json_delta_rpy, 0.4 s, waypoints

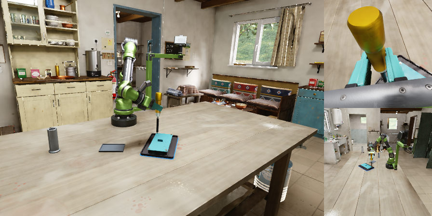R 316 42 174, 1 88 -48, 100 -1 0, 29. Camera 1120 -569 438, -76 60 -25, 61 79 3

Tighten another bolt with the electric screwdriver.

{"arm": {"position": {"x": 0.0, "y": -0.1, "z": -3.3}, "grip": 0.00}}
